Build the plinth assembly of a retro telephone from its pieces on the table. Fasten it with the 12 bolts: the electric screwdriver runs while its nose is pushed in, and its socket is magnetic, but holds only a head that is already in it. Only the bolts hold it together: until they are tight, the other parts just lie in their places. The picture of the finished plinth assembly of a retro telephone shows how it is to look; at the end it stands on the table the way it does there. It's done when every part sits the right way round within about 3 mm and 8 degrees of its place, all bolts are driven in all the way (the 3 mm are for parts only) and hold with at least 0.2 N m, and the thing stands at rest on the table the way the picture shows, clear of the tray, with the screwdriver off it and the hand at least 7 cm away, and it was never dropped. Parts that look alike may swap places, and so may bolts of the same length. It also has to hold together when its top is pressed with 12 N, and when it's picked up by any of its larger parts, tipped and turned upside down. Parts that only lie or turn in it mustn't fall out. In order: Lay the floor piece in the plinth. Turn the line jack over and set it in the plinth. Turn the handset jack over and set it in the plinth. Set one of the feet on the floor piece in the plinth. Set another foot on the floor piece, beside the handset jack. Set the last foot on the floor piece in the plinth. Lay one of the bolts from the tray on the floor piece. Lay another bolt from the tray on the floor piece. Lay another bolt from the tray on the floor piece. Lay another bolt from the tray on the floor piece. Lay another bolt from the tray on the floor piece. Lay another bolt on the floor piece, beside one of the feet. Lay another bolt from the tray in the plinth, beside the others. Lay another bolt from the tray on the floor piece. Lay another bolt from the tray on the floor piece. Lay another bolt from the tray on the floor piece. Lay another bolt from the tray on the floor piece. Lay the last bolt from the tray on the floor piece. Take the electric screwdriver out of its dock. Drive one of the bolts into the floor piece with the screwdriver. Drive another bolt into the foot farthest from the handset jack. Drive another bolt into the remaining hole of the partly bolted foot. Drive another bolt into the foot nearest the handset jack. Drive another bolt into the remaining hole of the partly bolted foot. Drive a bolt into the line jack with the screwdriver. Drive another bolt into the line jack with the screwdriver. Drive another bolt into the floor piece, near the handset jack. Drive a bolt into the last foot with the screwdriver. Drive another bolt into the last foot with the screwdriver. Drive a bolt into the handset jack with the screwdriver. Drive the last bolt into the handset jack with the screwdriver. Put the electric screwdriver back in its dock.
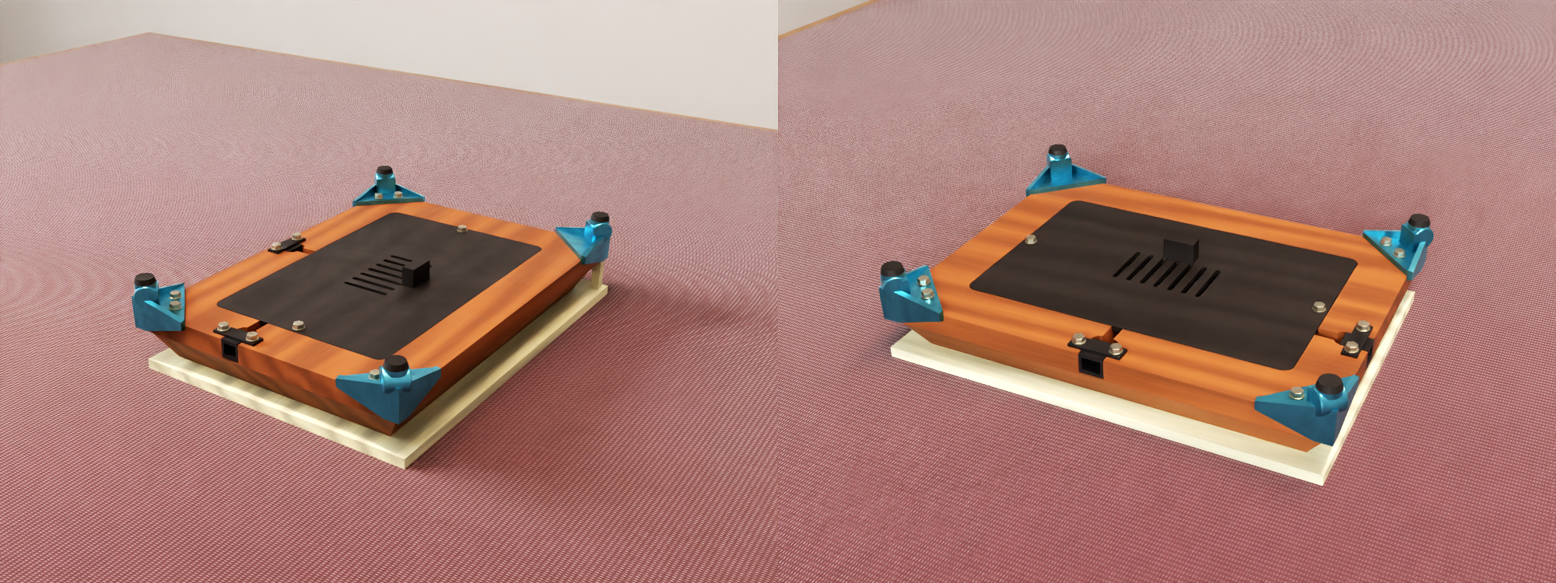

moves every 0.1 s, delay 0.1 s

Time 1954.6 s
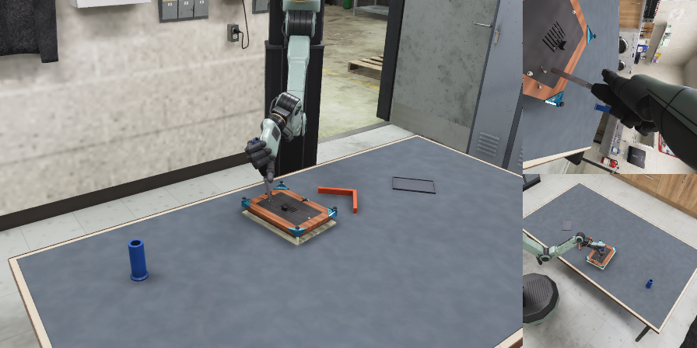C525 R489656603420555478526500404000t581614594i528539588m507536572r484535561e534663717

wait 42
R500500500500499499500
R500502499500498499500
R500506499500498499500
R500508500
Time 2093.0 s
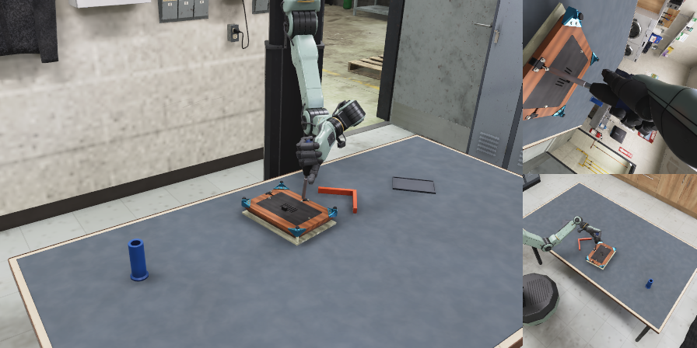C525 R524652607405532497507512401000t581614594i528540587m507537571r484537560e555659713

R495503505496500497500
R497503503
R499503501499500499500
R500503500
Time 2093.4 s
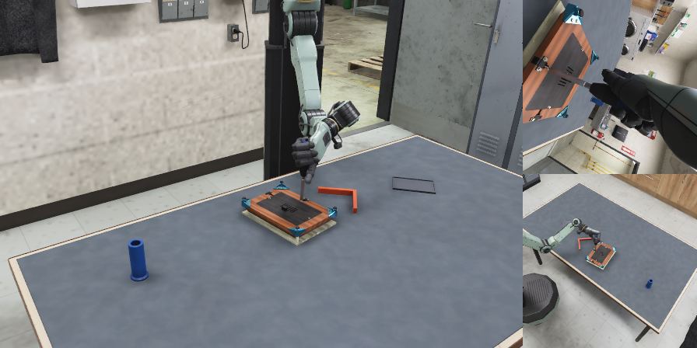C525 R522654609406535496507507401000t581614594i528540587m507537571r484537560e554662716

R499502500
R499503500
R499503500
R499504501
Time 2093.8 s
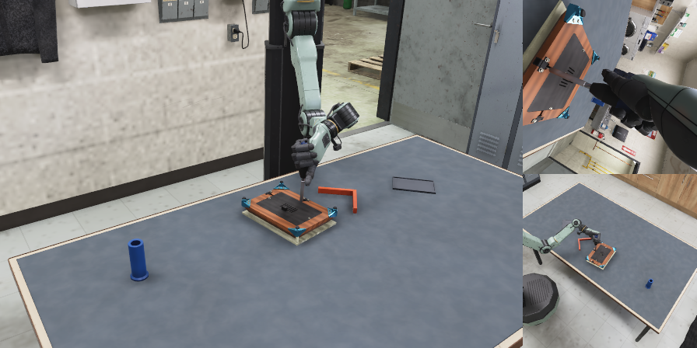C525 R522655608407535495507507400000t581614594i528540587m507537571r484537560e553662716

R499505501
R499504500
hold
hold
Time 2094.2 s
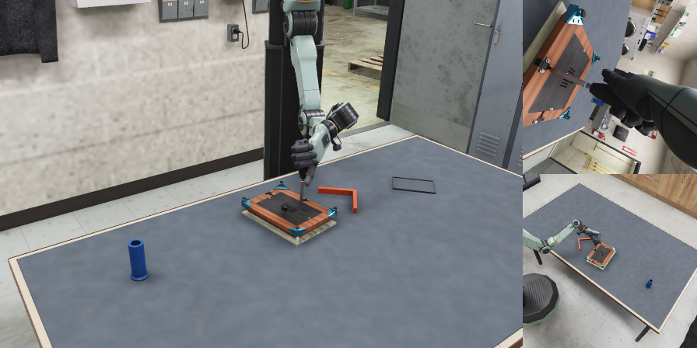C525 R522655609407536495508506400000t581614594i528540587m507537571r484537560e553662717

hold
R500500501
R501497501
R501495500
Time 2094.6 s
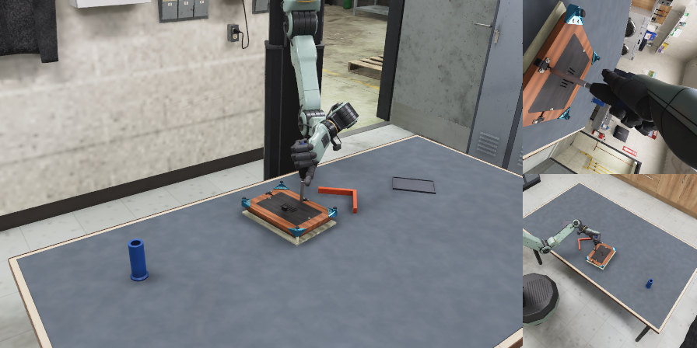C525 R522655609407536495507506400000t581614594i528540587m507537571r484537560e553662717

R501492500
R501489500
R501489500
R500493500
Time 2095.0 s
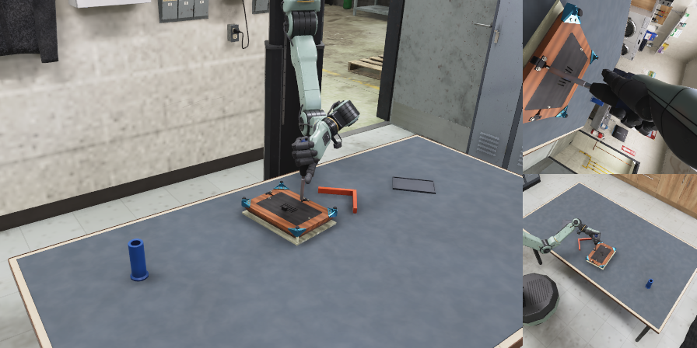C525 R522652609407535495507507401000t581614594i528540587m507537571r484537560e554661716

hold
hold
hold
hold
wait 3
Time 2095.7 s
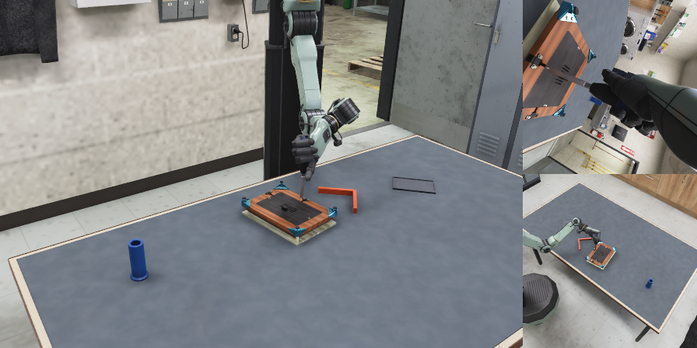C525 R522651608406535495507507401000t581614594i528540587m507537571r484537560e554661715

hold
hold
hold
hold
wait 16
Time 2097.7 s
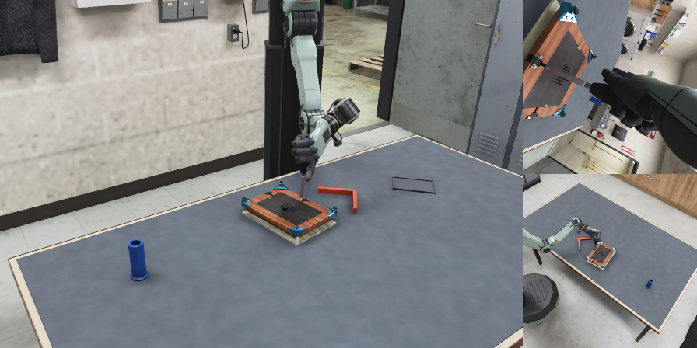C525 R522651608406535495507507401000t581614594i528540587m507537571r484537560e554661715

hold
hold
hold
hold
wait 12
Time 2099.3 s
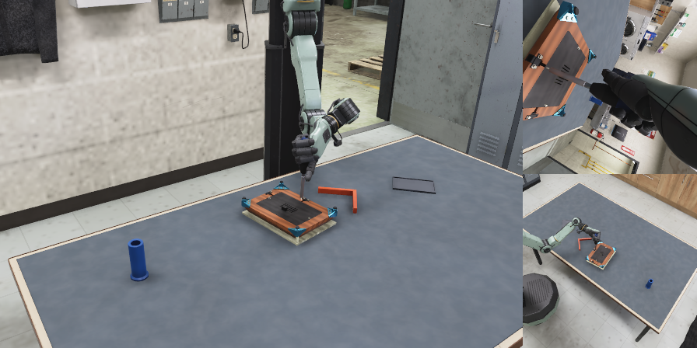C525 R522651608406535495507507401000t581614594i528540587m507537571r484537560e554661715

hold
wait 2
R500497500
R497491501500498499500
R492486502500496499500
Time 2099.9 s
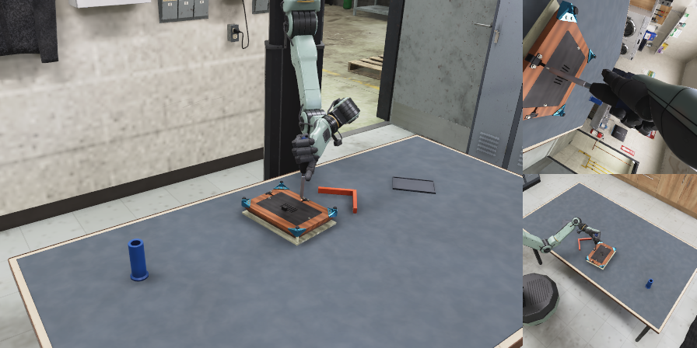C525 R522650608406535495508507401000t581614594i528540587m507537571r484537560e554661715

R484487504500491498500
R476490505500487498500
R472493507499485498500
R471496508499484498500
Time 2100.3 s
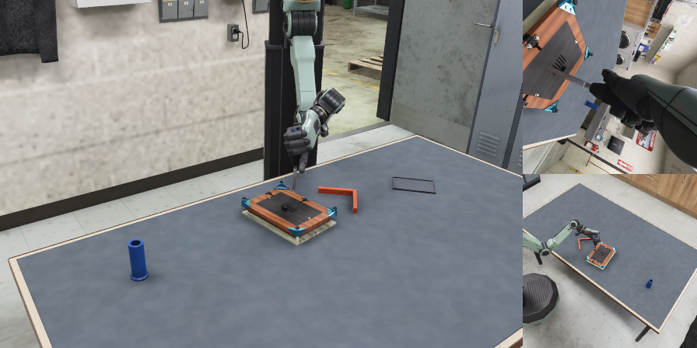C525 R514645610409537481523507403000t581614594i528540587m507537571r484537560e549663718

R471498508500483499500
R472500507500483499500
R473502507500484498500
R475504506499486498500
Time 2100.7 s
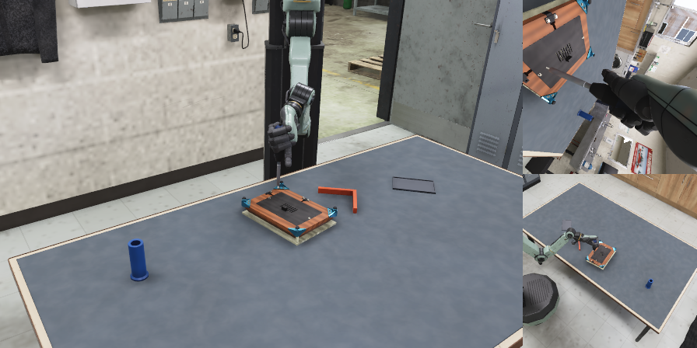C525 R502645612417538458547506412000t581614594i528540587m507537571r484537560e539669727

R481508505499489499500
R488510504500493499500
R495505502
hold
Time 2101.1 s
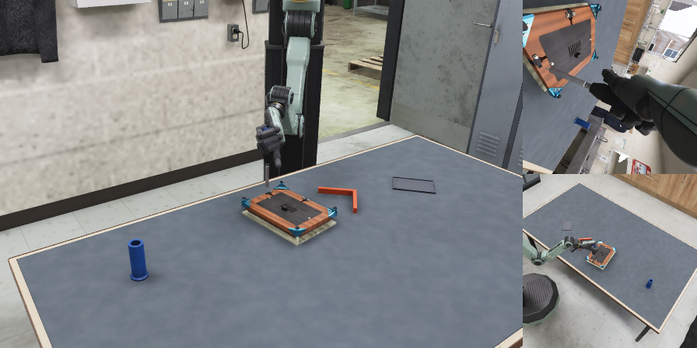C525 R495649613424538447559504419000t581614594i528540587m507537571r484537560e533671733

hold
hold
hold
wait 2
R500499500501499500500
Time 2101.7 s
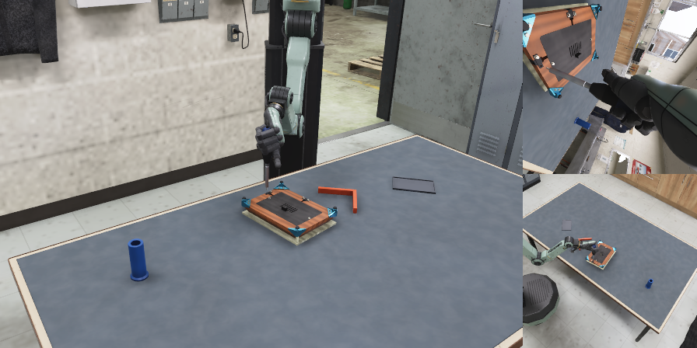C525 R495649613424538447559504419000t581614594i528540587m507537571r484537560e533671734

hold
hold
hold
hold
hold
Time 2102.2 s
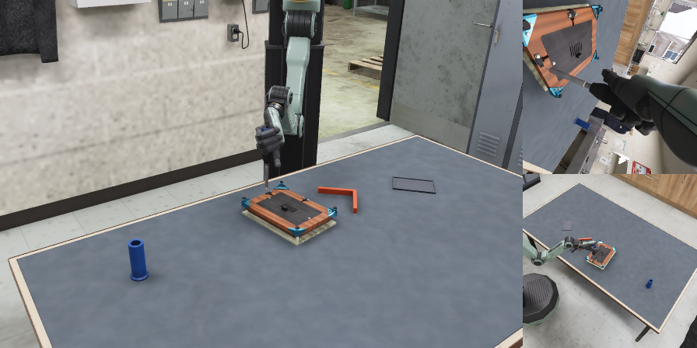C525 R495649613425538446560505420000t581614594i528540587m507537571r484537560e533671733

hold
hold
hold
hold
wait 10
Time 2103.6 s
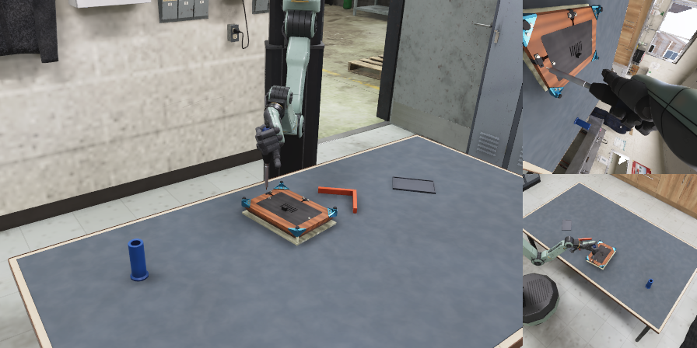C525 R495649613425538446560505420000t581614594i528540587m507537571r484537560e533671733

hold
hold
hold
hold
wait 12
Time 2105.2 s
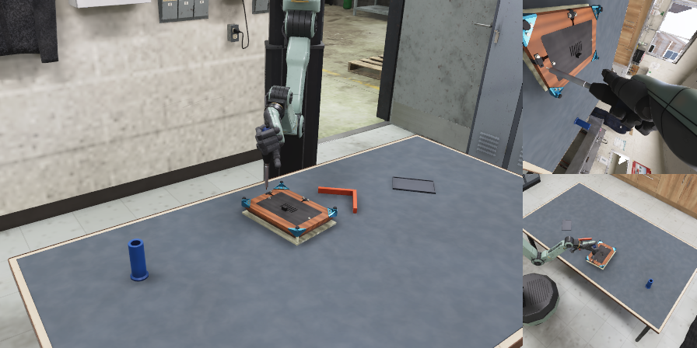C525 R495649613425538446560505420000t581614594i528540587m507537571r484537560e533671733

hold
hold
hold
hold
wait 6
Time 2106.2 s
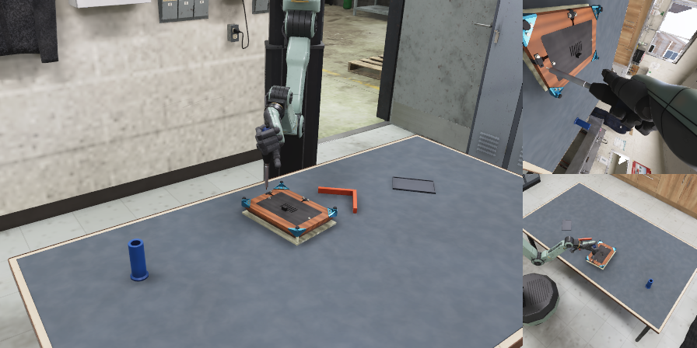C525 R495649613425538446560505420000t581614594i528540587m507537571r484537560e533671733

hold
hold
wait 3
R501500500
R500503500
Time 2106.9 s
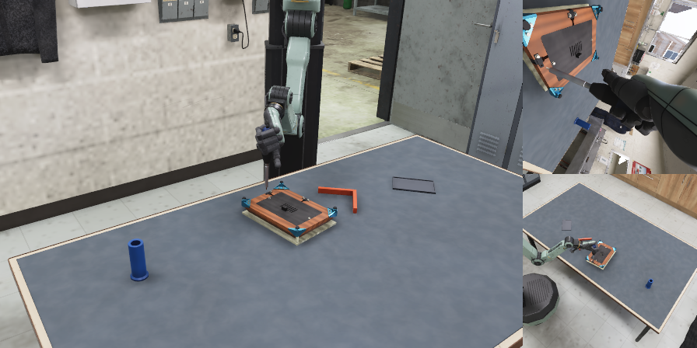C525 R495649613425538446560505420000t581614594i528540587m507537571r484537560e533671733

R500506500
R500507499
R500505499
R501502500
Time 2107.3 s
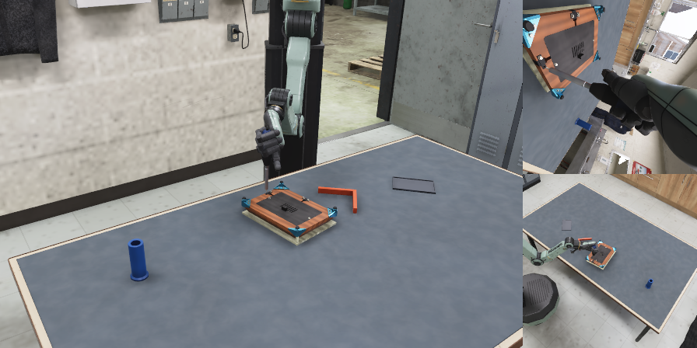C525 R495651613425538446560505420000t581614594i528540587m507537571r484537560e533671734

hold
hold
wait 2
R500500500
R500501500
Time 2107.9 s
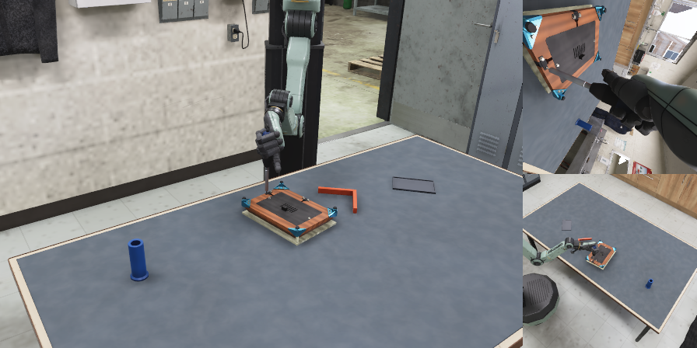C525 R495652613425538446560505420000t581614594i528540587m507537571r484537560e533671735

R500502500
R500501500
R501501500
R501500500
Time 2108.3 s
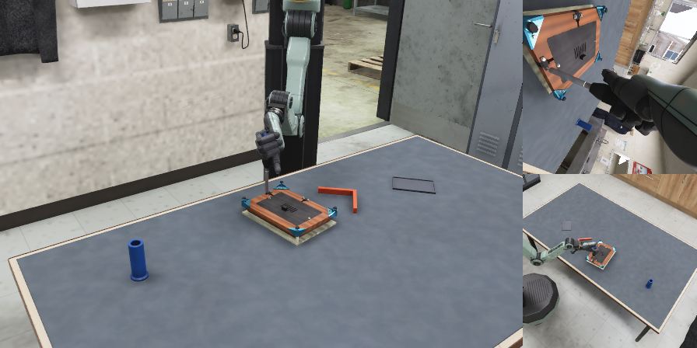C525 R495653613425538446560505420000t581614594i528540587m507537571r484537560e533672735

hold
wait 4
R500500500
R500501500
R500502500
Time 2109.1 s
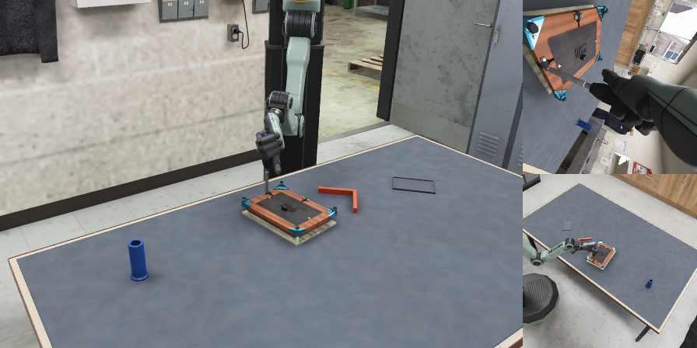C525 R495653613425538446560505420000t581614594i528540587m507537571r484537560e533672735

R500502500
R500502500
R500503500
R500505500
hold
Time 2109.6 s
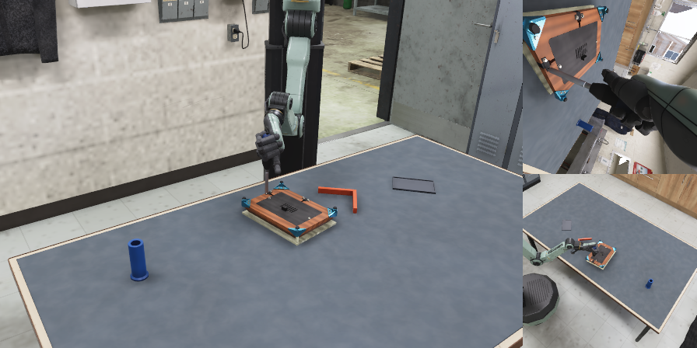C525 R495654613425538446560505420000t581614594i528540587m507537571r484537560e533672735

R500505500
hold
hold
hold
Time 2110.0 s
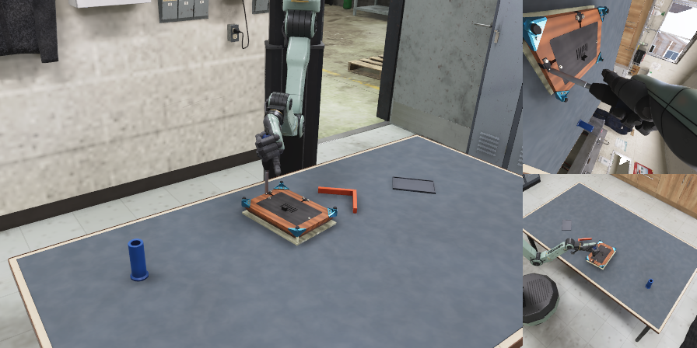C525 R495654613425539446560505420000t581614594i528540587m507537571r484537560e533672736

R500505499
hold
R501504500
hold
